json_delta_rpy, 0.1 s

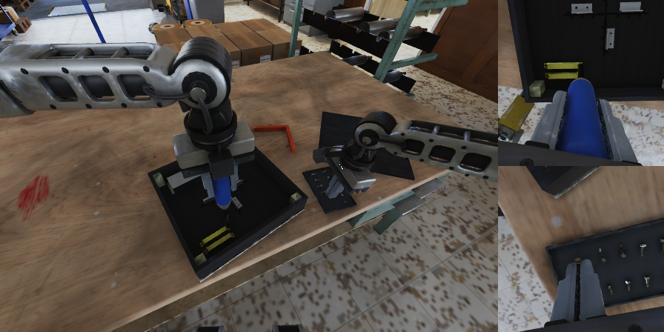R 436 -228 803, 0 10 -100, 97 23 2, 2. L 349 47 953, 0 0 -100, 33 -94 0, 32. Base. Head -1 48. Camera 119 -1 1267, 67 -1 -75, -1 -100 0

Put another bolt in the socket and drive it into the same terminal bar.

{"right": {"position": {"x": -11.3, "y": 11.2, "z": 4.1}, "rotation": {"roll": 6.5, "pitch": 0.5, "yaw": -1.2}, "grip": 0.00}, "left": {"position": {"x": 0.1, "y": 0.1, "z": 17.8}, "grip": 0.00}}
